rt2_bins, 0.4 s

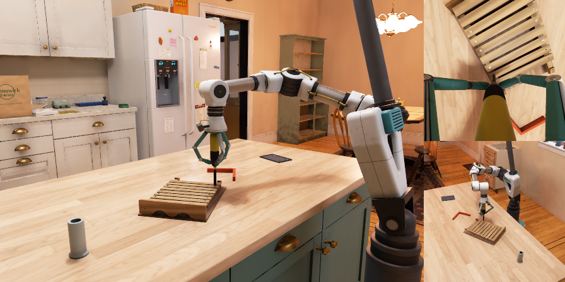R 566 229 99, 1 1 -100, 87 -49 1, 20, tips 0 -17 166, 15 7 166, -13 7 166. Base. Camera -202 1106 446, 65 -73 -20, -75 -66 -1

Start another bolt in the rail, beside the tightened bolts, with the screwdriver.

0 128 128 131 128 128 128 247 128 128 128 128 128 128 128 127 127 128 128 128
